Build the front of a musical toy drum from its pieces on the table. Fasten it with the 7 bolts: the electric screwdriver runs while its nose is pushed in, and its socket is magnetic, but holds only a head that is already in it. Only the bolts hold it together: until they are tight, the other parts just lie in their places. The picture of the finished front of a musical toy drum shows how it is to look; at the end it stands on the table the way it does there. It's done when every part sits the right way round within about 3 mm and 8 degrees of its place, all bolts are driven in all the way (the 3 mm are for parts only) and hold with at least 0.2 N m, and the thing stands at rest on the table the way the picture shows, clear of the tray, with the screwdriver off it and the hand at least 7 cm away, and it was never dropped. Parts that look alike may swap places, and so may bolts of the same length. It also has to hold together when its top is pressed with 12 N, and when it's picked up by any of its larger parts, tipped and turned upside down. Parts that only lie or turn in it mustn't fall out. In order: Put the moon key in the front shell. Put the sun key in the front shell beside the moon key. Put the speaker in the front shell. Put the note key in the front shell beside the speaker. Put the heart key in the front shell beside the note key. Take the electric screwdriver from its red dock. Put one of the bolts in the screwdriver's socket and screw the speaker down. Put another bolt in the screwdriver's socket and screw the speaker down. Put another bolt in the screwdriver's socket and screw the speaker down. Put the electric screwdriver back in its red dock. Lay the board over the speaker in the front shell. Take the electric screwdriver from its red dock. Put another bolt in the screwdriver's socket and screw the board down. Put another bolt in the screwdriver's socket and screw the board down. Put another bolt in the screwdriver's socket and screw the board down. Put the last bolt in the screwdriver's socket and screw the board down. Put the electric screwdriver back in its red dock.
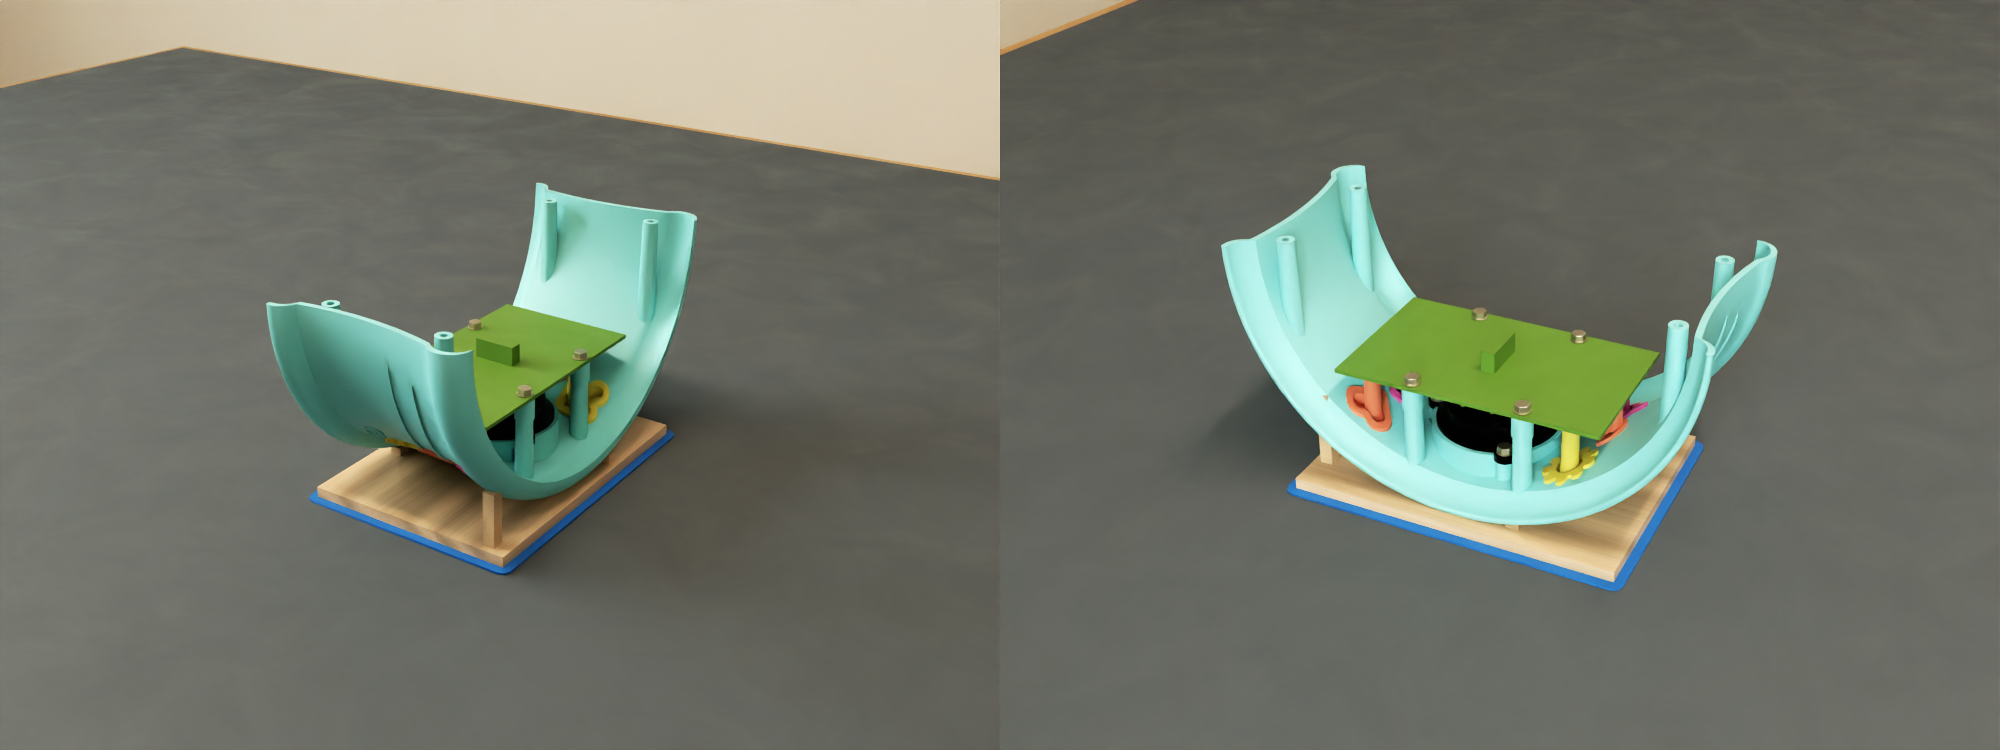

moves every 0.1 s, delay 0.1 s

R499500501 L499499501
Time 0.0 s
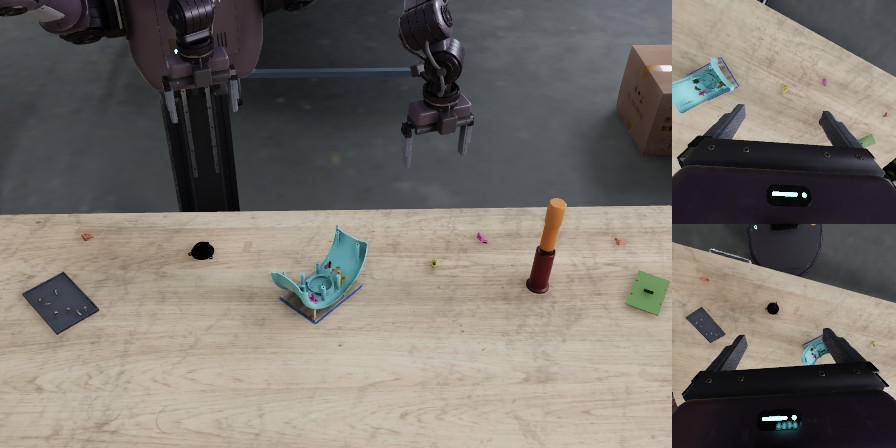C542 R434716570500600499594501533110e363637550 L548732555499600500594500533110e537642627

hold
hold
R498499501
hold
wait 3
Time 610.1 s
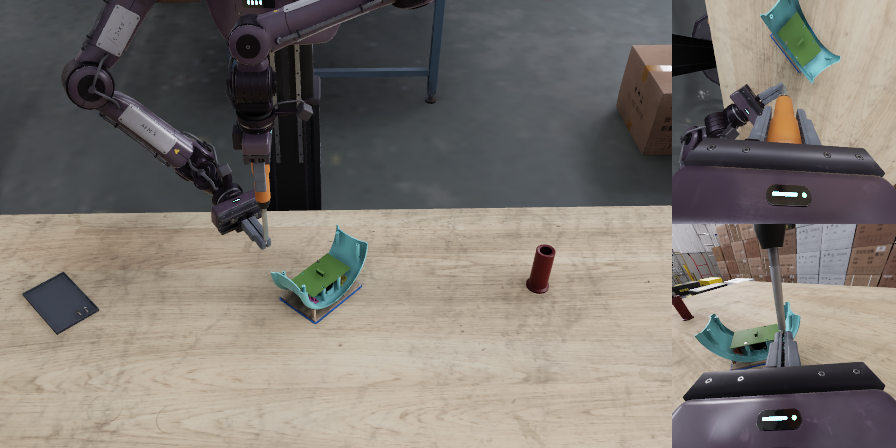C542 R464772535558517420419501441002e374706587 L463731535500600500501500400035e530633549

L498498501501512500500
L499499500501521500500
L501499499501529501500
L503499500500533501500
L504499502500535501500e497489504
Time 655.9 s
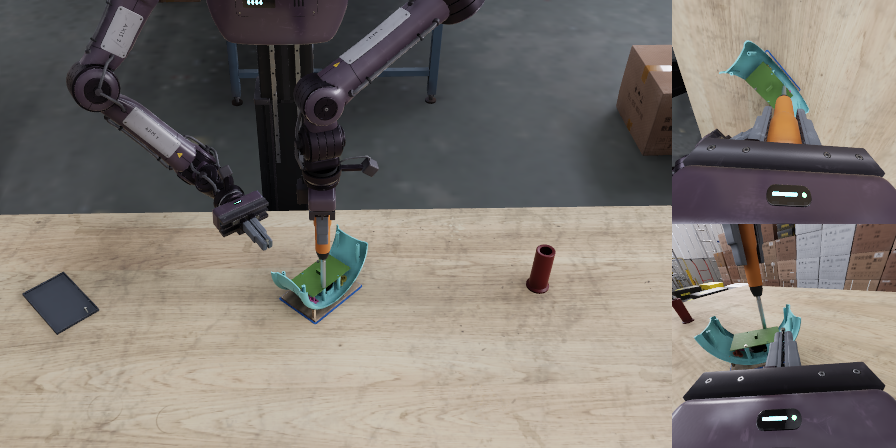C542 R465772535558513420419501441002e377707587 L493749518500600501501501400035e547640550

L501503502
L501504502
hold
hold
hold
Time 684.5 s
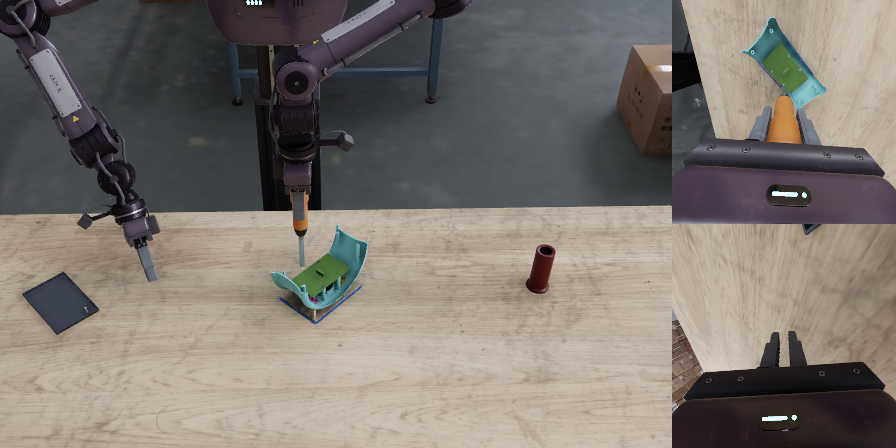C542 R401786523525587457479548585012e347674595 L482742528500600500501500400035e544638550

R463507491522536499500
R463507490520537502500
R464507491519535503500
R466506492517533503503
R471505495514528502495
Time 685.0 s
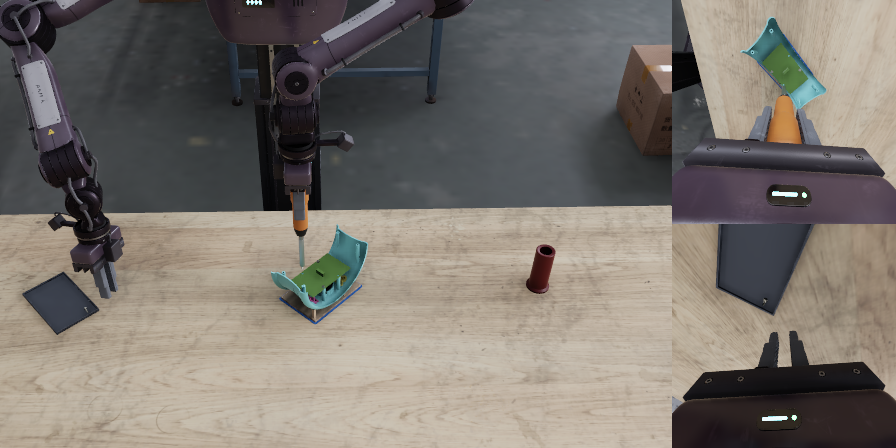C542 R380790517505598483541513590015e354678584 L482742528500600500501500400035e544638550

R477504497512521502500
R485502497508514502500
R493500498504509501500
R497500500502504501500
R500499501
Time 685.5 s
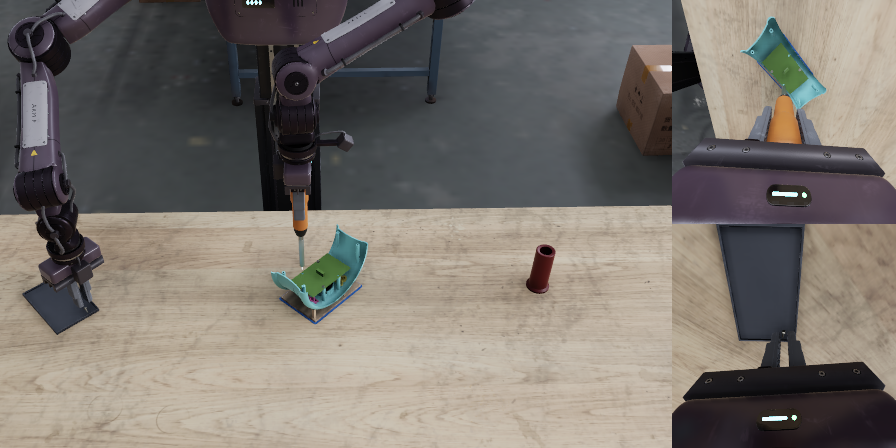C542 R370792514500600499567501574010e361681577 L482742528500600500501500400035e544638550

hold
hold
hold
hold
hold
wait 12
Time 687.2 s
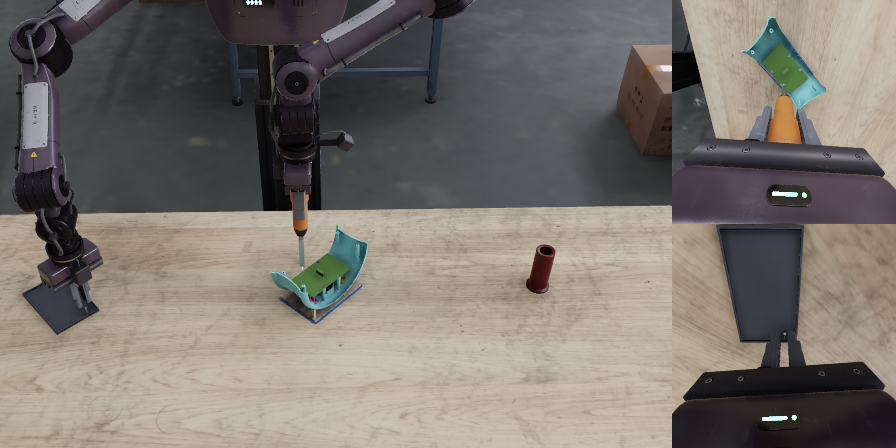C542 R370792514500600499567501574010e361681577 L482742528500600500501500400035e544638550

hold
hold
hold
hold
hold
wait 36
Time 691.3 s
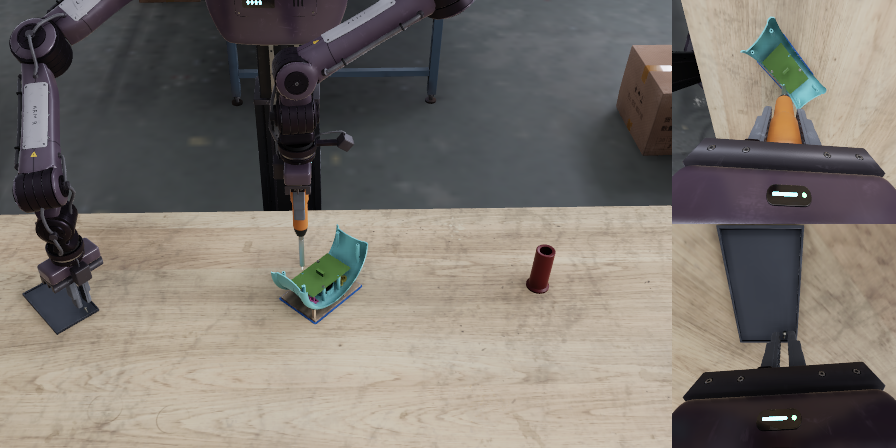C542 R370792514500600499567501574010e361681577 L482742528500600500501500400035e544638550

hold
hold
hold
hold
hold
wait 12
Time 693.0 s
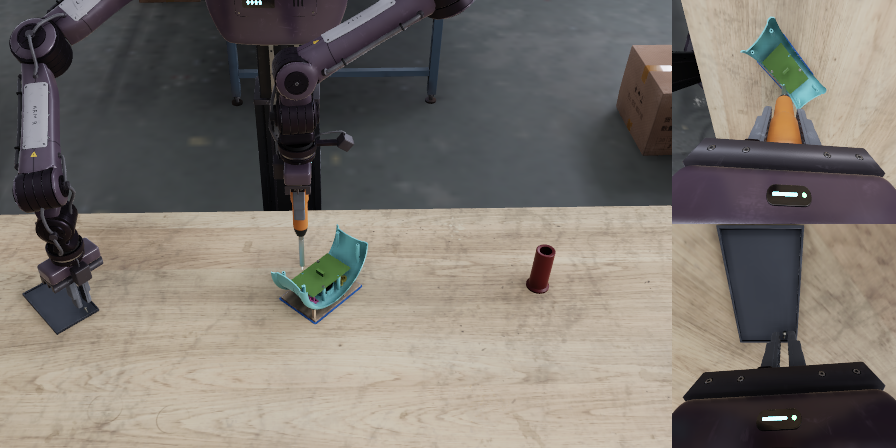C542 R370792514500600499567501574010e361681577 L482742528500600500501500400035e544638550

hold
hold
hold
hold
hold
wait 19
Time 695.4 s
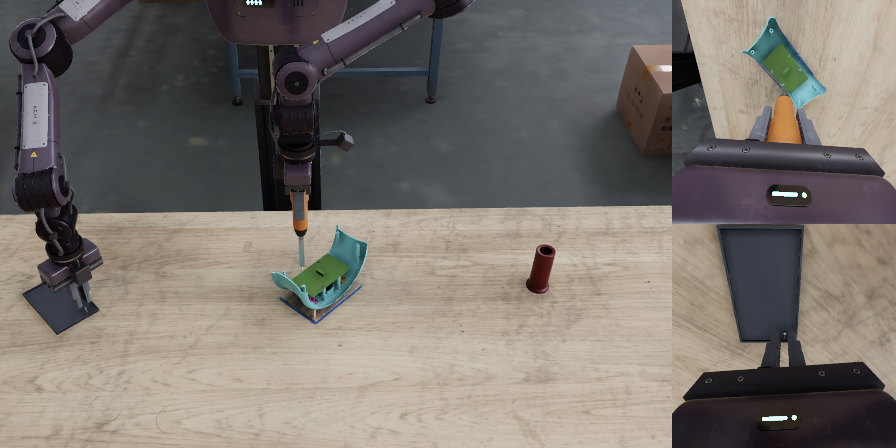C542 R370792514500600499567501574010e361681577 L482742528500600500501500400035e544638550

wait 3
R500501502500498500500
R499505503500496500500
R499508503500494500500
R500509503500494500500
R500508502500496500500
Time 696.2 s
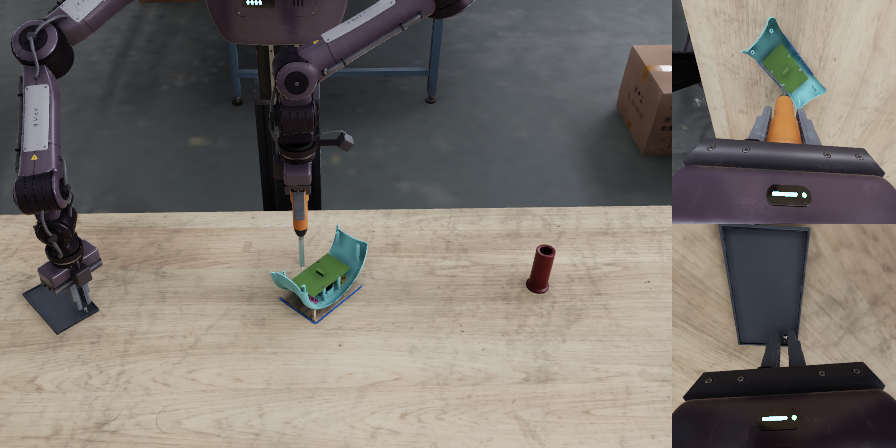C542 R370795515500600500563500578010e362682576 L482742528500600500501500400035e544638550

R500505502
hold
R501500501
R502500501
hold
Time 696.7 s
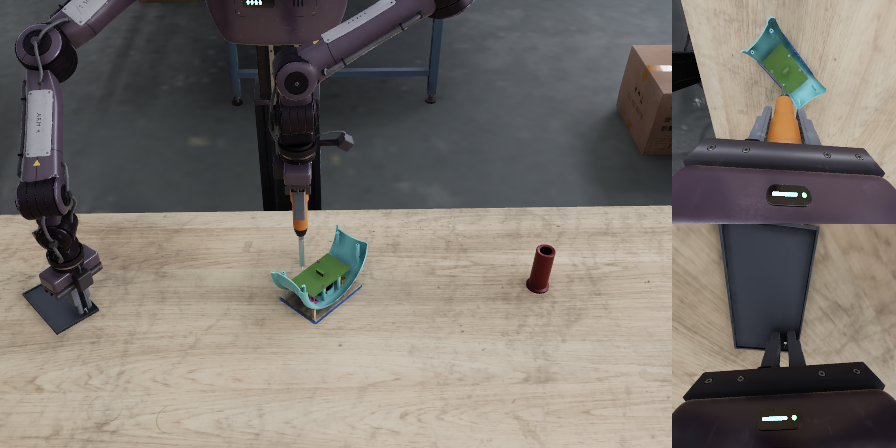C542 R369798515500600500560500580010e363683575 L482742528500600500501500400035e544638550

R501500501
R501500501500500500490
hold
hold
hold
hold
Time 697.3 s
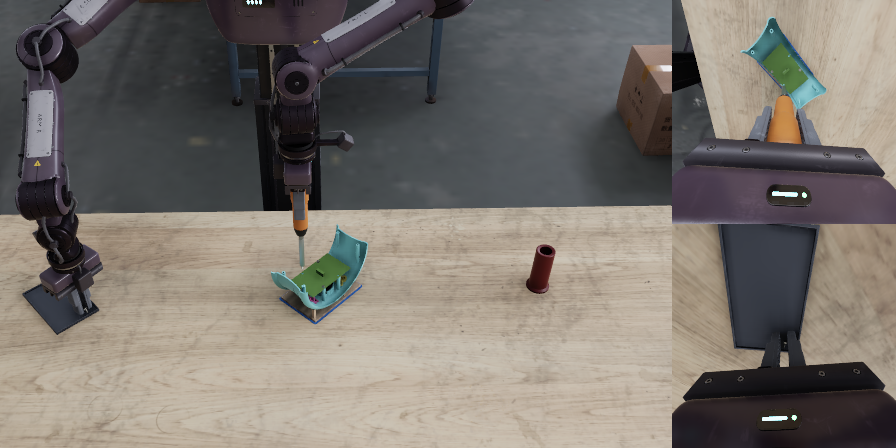C542 R369798515500600500560500580009e363683575 L482742528500600500501500400035e544638550

hold
R501500502
R500497503
R499494504
R497494506
R495496508
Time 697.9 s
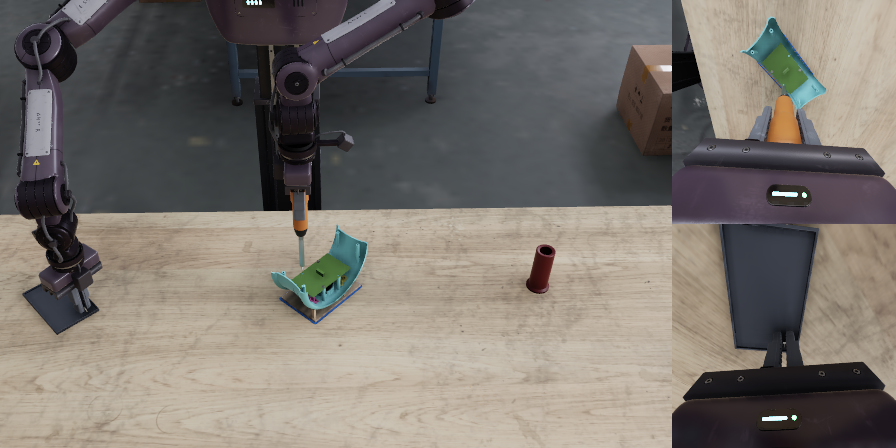C542 R369796516500600500560500580006e362682577 L482742528500600500501500400035e544638550

R496500507
R500503503500500500515
R501503501500500500505
hold
hold
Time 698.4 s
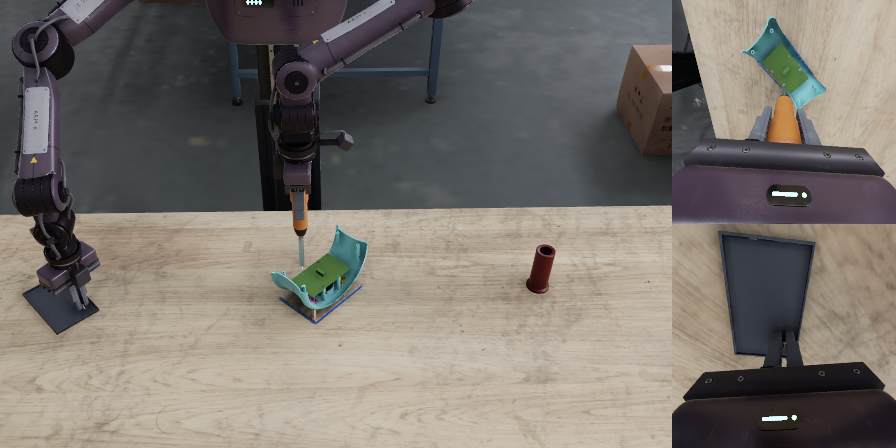C542 R367798517500600500560500580006e361683577 L482742528500600500501500400035e544638550

hold
hold
hold
hold
hold
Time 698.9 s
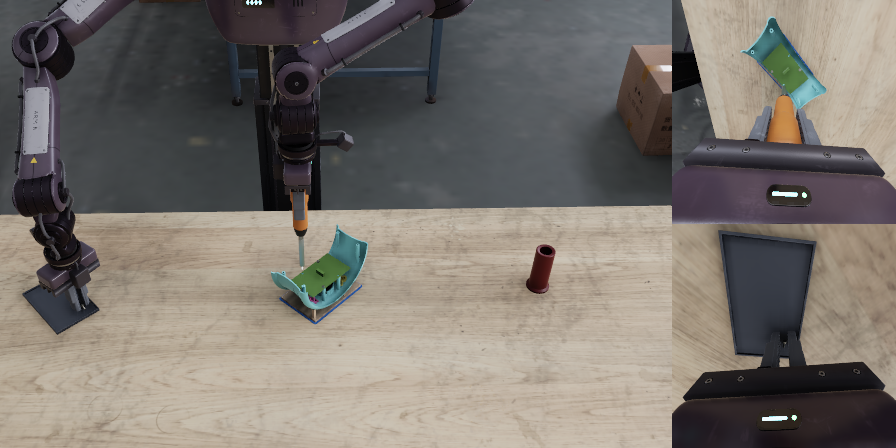C542 R367798517500600500560500580011e361683577 L482742528500600500501500400035e544638550

R501496501
R501492502e499495497
R502489500500504501503
R504488497500510501500
R507490495500513500500
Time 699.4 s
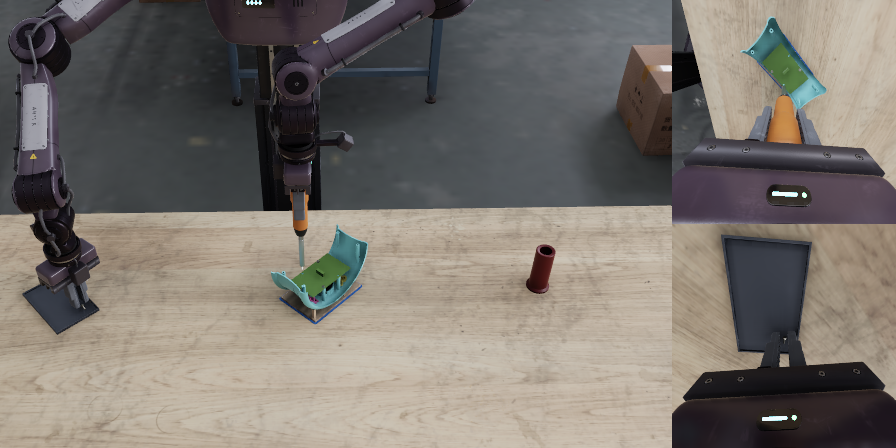C542 R368794517499600500565500576011e360681577 L482742528500600500501500400035e544638550

R507493494499515500500
R507496496500512500503
R505497498500508500495
R503498500500504500500
hold
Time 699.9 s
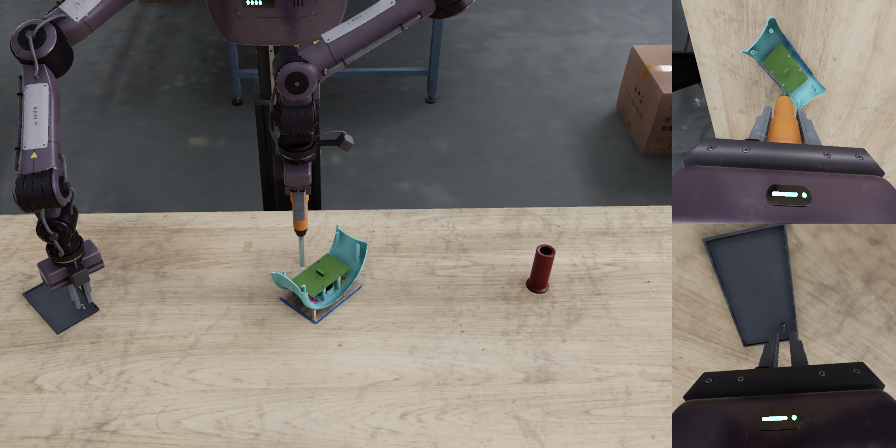C542 R371792514500600500578500562014e361681576 L482742528500600500501500400035e544638550

R501498501500500500504
R501498501
hold
hold
hold
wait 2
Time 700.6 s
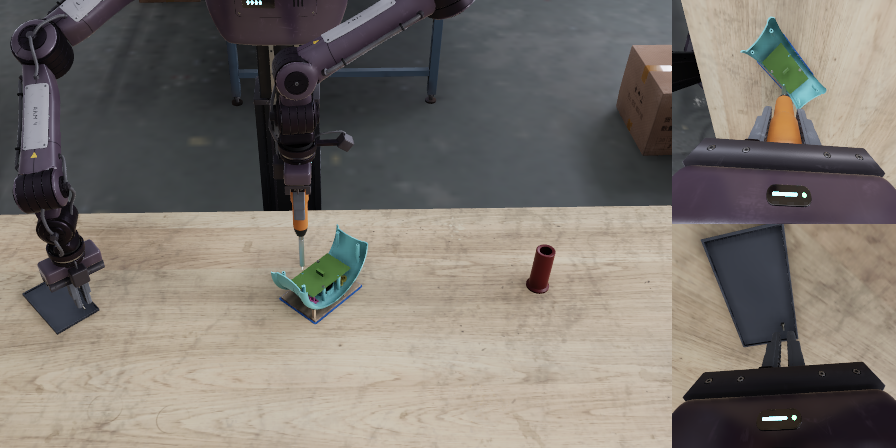C542 R371792514500600500578500562008e361681576 L482742528500600500501500400035e544638550

hold
hold
hold
hold
hold
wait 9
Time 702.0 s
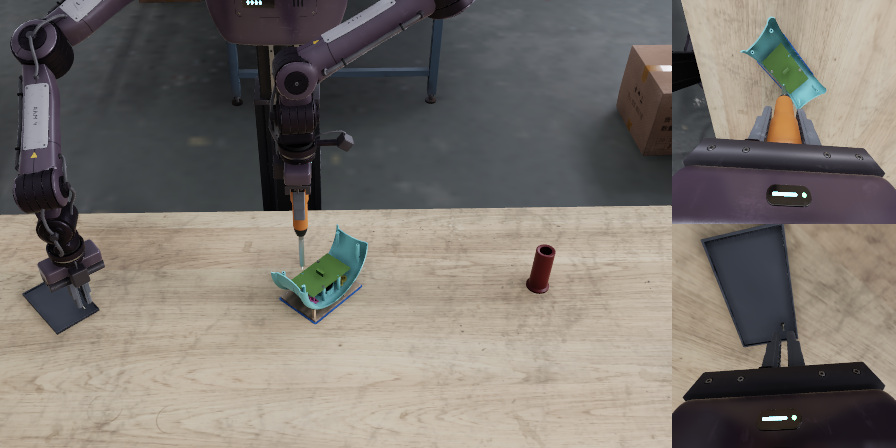C542 R371792514500600500578500562008e361681576 L482742528500600500501500400035e544638550

hold
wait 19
R501500501 L501499502
R501505501500499500500 L501504502
R500509501500498500500 L502508502
R500510501 L501507501
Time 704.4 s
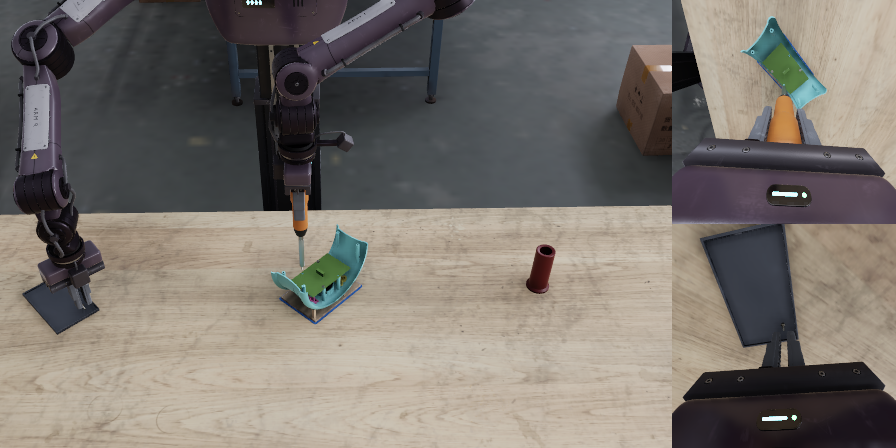C542 R371794514500600500578500563008e363683575 L482744528500600500501500400035e544639550

R501509501 L500503501
R501505501 L500501501
R500501501 L501501501
R501500501
L501500502
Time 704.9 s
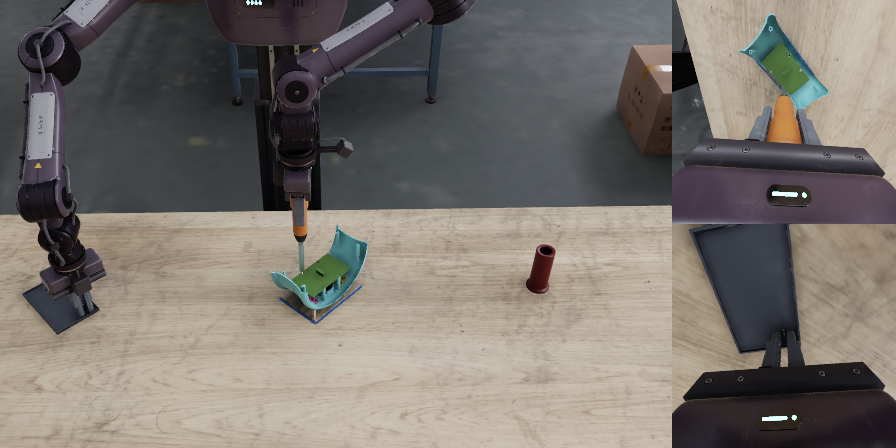C542 R370798514500600500577500563008e364684575 L482746528500600500501500400035e543640549

L501499501
R502500501 Le496498500
R502500501500499500491
hold
hold
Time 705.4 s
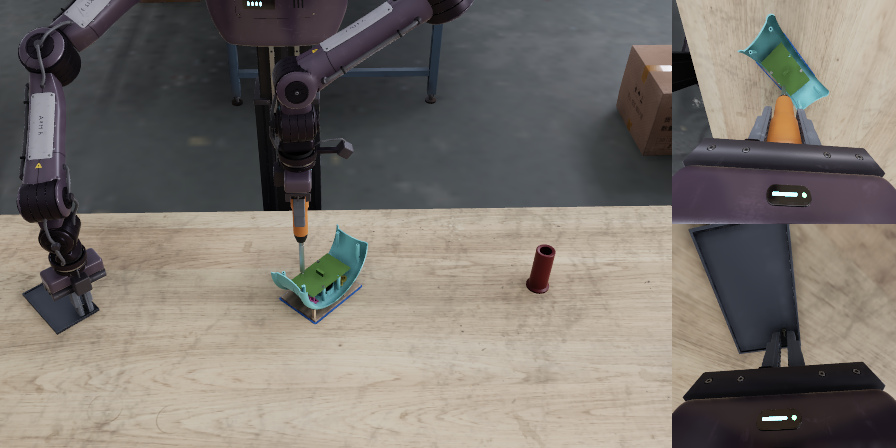C542 R371798514500600500577500564009e364685575 L482747528500600500501500400035e543639549

hold
R502500502500500500500
hold
hold
hold
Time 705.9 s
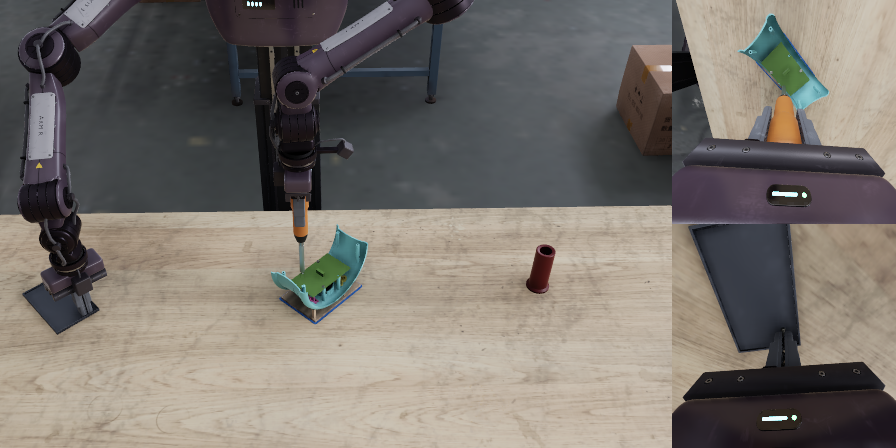C542 R371798513500600500577501564002e364685575 L482747528500600500501500400035e543639549

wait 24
L501499501
L502500501
L502501502
L501501502
hold
L500500501
